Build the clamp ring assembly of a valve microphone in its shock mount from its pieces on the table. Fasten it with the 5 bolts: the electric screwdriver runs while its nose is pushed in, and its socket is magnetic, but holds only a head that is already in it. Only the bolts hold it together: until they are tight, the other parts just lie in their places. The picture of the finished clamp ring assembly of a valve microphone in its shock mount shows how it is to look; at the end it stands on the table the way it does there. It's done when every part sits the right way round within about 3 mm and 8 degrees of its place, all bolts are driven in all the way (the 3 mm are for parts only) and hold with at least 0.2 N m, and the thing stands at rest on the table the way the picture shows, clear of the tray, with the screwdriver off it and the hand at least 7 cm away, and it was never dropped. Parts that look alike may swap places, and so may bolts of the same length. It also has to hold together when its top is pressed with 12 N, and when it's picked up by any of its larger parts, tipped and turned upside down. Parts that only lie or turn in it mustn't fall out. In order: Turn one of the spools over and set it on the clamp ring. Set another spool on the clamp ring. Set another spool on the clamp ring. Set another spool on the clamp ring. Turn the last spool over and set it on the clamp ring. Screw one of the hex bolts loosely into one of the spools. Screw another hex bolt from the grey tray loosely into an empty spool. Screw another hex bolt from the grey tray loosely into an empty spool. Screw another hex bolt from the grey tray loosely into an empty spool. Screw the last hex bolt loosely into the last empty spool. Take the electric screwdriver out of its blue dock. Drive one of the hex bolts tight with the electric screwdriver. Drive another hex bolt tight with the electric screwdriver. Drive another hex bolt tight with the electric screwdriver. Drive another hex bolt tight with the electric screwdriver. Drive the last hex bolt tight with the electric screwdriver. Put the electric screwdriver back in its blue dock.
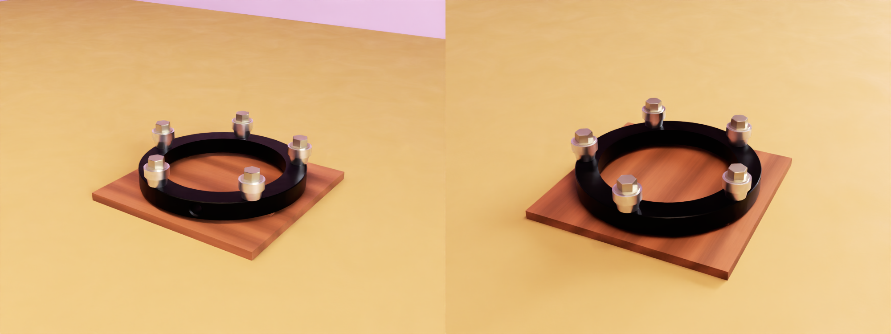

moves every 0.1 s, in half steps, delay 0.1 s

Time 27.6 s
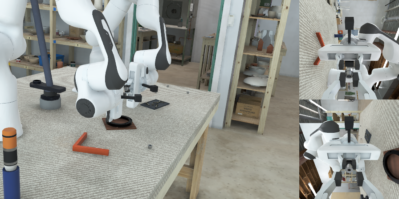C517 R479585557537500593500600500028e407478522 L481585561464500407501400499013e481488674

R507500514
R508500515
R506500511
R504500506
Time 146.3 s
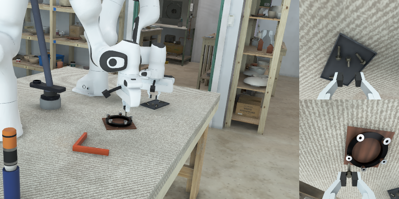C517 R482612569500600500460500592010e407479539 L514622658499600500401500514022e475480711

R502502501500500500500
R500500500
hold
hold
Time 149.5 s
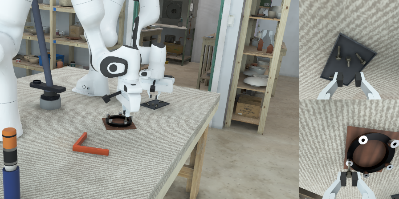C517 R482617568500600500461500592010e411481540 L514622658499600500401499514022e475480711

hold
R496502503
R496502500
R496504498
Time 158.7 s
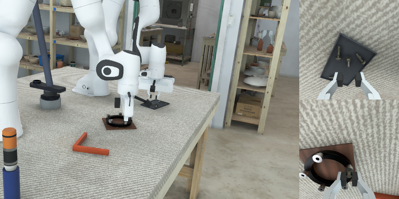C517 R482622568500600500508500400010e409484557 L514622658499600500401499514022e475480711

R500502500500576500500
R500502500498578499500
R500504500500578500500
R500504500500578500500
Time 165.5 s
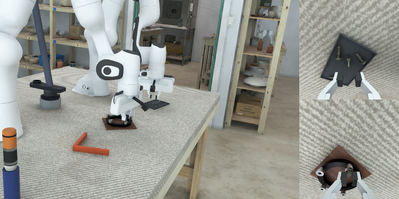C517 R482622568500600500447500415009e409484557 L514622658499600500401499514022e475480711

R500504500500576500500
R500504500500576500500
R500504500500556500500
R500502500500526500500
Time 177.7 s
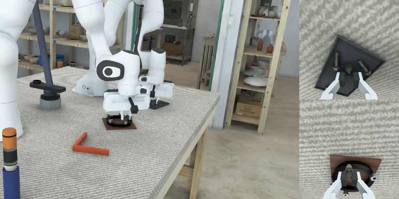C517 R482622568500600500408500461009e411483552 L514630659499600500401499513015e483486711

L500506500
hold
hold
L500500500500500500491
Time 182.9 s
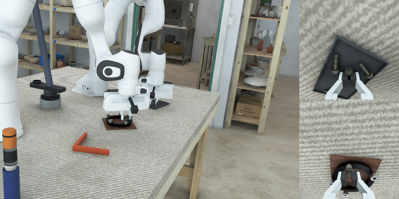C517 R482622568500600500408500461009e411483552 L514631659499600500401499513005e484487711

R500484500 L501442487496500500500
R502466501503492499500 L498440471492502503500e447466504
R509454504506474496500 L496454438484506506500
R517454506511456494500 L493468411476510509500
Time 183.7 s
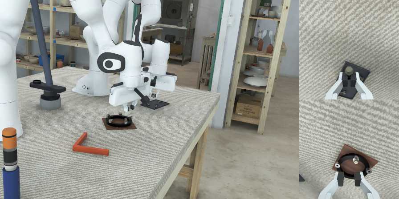C517 R486611570504599510429510431020e406479544 L513614638493598482402496520005e479484716

R526476510516428476497 L494480391470508508500
R527476508514428475500 L494480391471508506500
R529476509511428472500 L494480391469508505500
R528476511511430468500 L493480393469508505500
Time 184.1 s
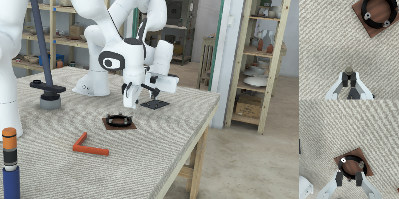C517 R491606572510596525477527406025e407478538 L512610615485592463404495528005e491495717

R526478510512432466500 L494478400471508506500
R529478509510434465500 L495480412473506505500
R529478509507434461500 L496486434479504503500
R528478511506434459503 L495492458486502502500
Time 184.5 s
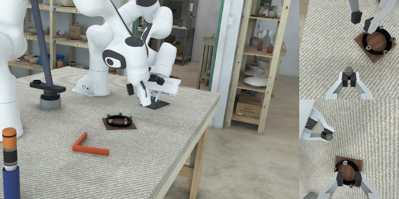C517 R498600575516590541540532414022e409479532 L511605592478580444406498535005e501508714

R528478511507436457500 L499498479
R527482513508440455500
R528486515505446456500
R525494518504456462500
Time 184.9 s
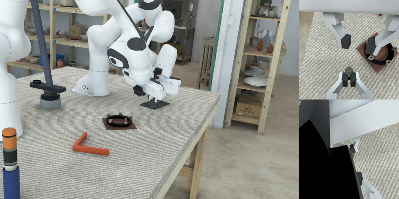C517 R504596577521581554582515445025e412481524 L510604586476576440407499536005e504512712

R517508519501476478500
R509518518
R505512513501500498500
hold
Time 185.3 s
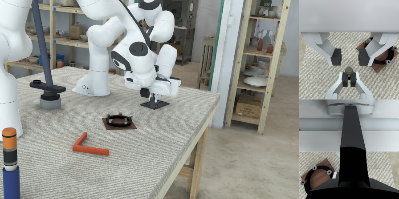C517 R508597581523577560593500463025e417485520 L510604586476576440407499536005e504511712

hold
hold
hold
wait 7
R501504503500500500495
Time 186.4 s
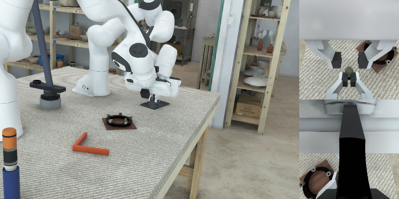C517 R508597581524576560593500463025e417486520 L510604586476576440407499536005e504512712

R504512506
R505516509
R505512509
R503506508
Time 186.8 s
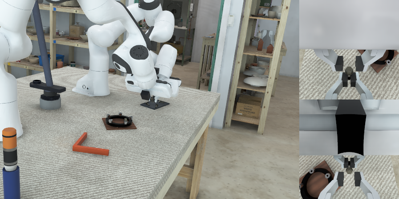C517 R509600583524576560593500463020e419487519 L510604586476576440407499536005e504511712

R502504505
hold
hold
R500500500500500500488
hold
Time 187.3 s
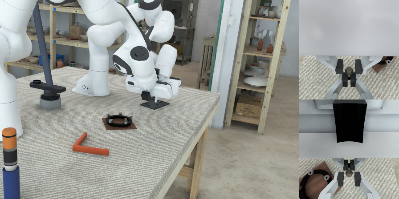C517 R509600584524576560593500463020e421488519 L510604586476576440407499536005e504512712

hold
hold
hold
R500500500500500500497
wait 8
R500500500500500500495 L500500500500502500519
hold
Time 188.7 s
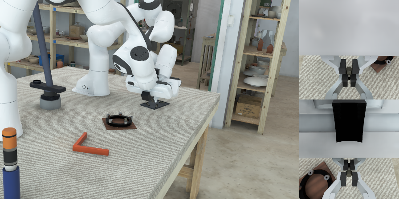C517 R509600584524576560593500463011e420488519 L510604586476576440407499536005e504512712

L500500500500500500500
hold
hold
hold
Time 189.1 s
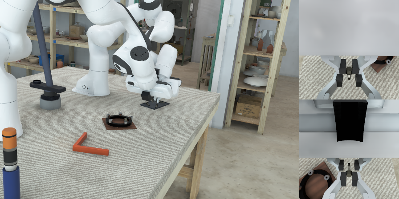C517 R509600584524576560593500463010e420488519 L510604586476576440407499536024e504512712

R498500499497500501500 L502494505
R498502495492500503500 L507482514
R496504489486500507500 L511470523505500498500
R495506482478500510500 L513462528513500495500e471462524
R491506481471500511500 L513460533522500490500
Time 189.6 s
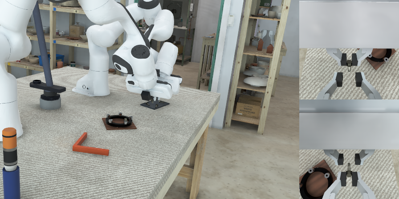C517 R509601582522580556593501463010e419487523 L511601589477577441407499536024e502510716

R490504478466500511500 L512464532525500490500
R491504476466500511500 L507472523524502491500
R491504476468500512500 L508482517519500493500
R491504481473500510500 L505488509511500496500
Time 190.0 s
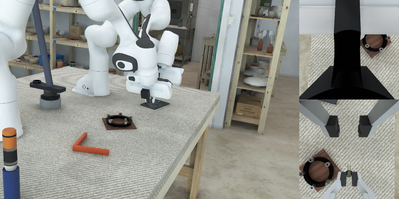C517 R507602578514592537593500463010e416483533 L514593595482587454407500536024e494498717

R495502487481500507500 L502494505505500498500
R497502492489500504500
R500500496495500502500
hold
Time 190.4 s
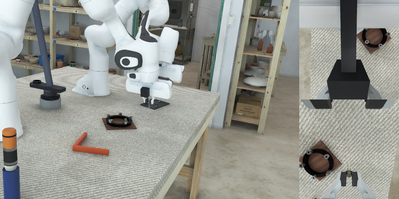C517 R506603575509597523593500463010e414483537 L514592596484590459407500536024e492495716

hold
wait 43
R496500503499488497500 L503504512502506496500
R494502504495474496500 L505508527503512495500
R489502506491454491500 L509512546502518490500
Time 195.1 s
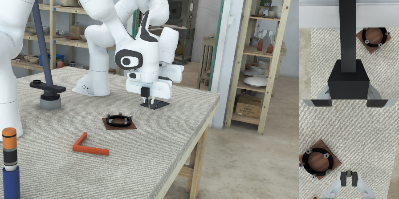C517 R506603575509597523594499466010e414483537 L514592597484590460407500538024e491495716

R485500508490436489500 L512518563505524485500
R481498511488426488500 L514520573508528484500
R481500509487422490500 L514522575509532485500
R480502510487420490500 L515524576509532485500
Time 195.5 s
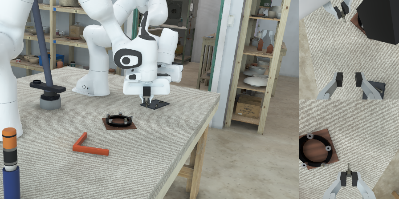C517 R503603576507598519599491510010e413482536 L517595609487593465415508553024e488494723

R481504509489420490500 L516524578509532485503
R481502509489420490500 L516522578510532487500
R481502509488420492500e495496502 L516520578510532487500
R481502511490420493500 L514522577510532487497
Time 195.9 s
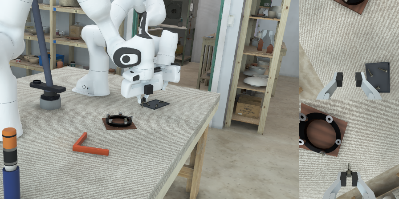C517 R498604578505599514575487565010e412481535 L520600626490596474432512572026e483494731

R481502511489420495500 L514522577511532490500e478502534
R481502509491420496500 L514520577511534490500
R480502510491420496500 L514520579511534490500
R481504509492420498500 L512522578511534490500
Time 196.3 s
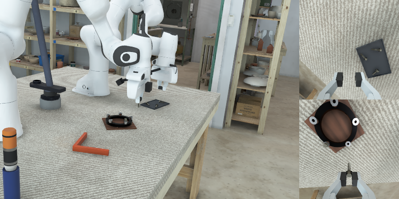C517 R494604581503600508523491597010e412481535 L523605642493598483454512588023e478494738

R480506510492418498500 L514522579512532493500
R480510510491418500500 L514524577512532493500
R481514509493422501500 L515528576512532493503
R485524508495434502500 L513538566511528494500
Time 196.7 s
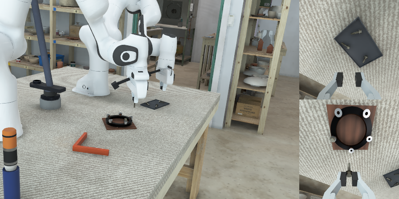C517 R490605583501600503463498593010e412481533 L526610659497600493478507597023e472493742

R489534506495450502500 L510546553511522496500e512514508
R491538505497472501500 L505546531505512498496
R496534503 L499540511503504499500
R500522500 L500524500
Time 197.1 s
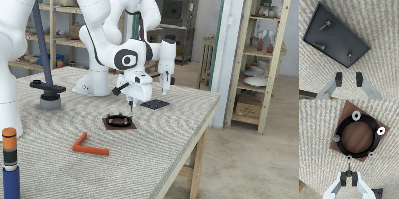C517 R487611584500600499431500572010e416484532 L528619670499600499495501600026e474496745

hold
hold
hold
hold
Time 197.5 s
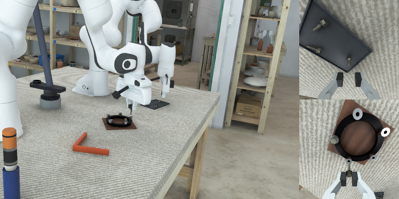C517 R487614584500600500431500572010e418485532 L528622670500600500495500600022e476497744

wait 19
R502502501
R502506501
R502510501
R502510501
R503508499
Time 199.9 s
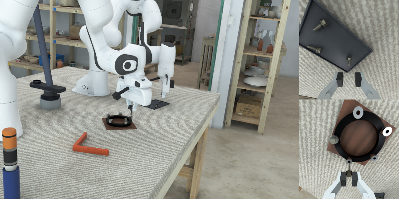C517 R488616584500600500431500572010e419486533 L528622670500600500495500600022e476497744

hold
R500504500
hold
R499502502
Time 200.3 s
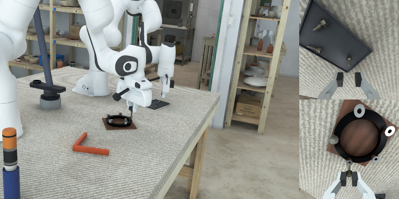C517 R488617584500600500431500572010e420487533 L528622670500600500495500600022e476497744

R497502501
R496502500
R496502498
R498502495
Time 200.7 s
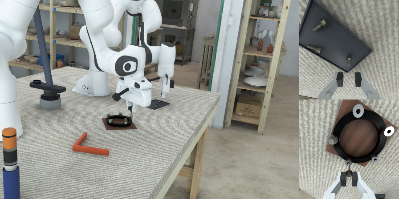C517 R487617584500600500431500572010e420487533 L528622670500600500495500600022e476497744

R500502496
R504502497
R504502500
R503500504
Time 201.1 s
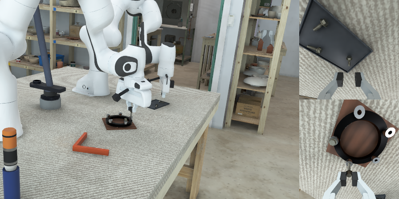C517 R488617584500600500431500572010e420487533 L528622670500600500495500600022e476497744

R500500504
R498502504
R498506499
R499508497
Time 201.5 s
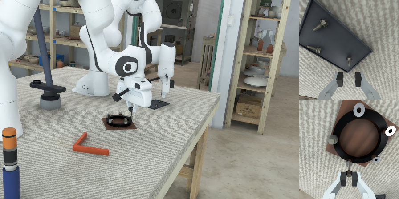C517 R488617585500600500431500572010e420487533 L528622670500600500495500600022e476497744

R499510497e503502508
hold
R500502500
R501500498
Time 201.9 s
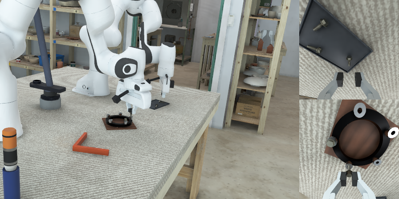C517 R487619584500600500431500572010e421488534 L528622670500600500495500600022e476497744

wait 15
R500502500
R500506500
R500510500
R500512500
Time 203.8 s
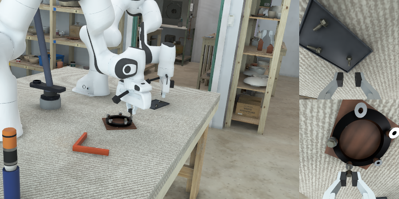C517 R488620584500600500431500572010e421488534 L528622670500600500495500600022e476497744

R500512500
R500512500
R500512500
hold
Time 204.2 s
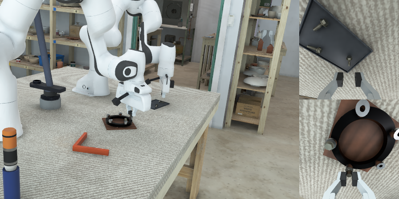C517 R488622584500600500431500572010e423489534 L528622670500600500495500600022e476497744

R500508500
R500506500
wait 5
Re512510475
hold
hold
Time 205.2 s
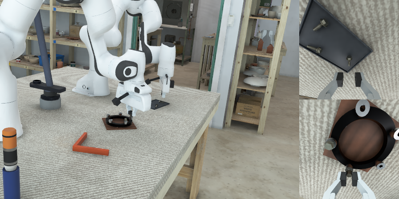C517 R488622584500600499431501572010e423490532 L528622670500600500495500600022e476497744

hold
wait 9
R500504500
hold
R500504500500524500500
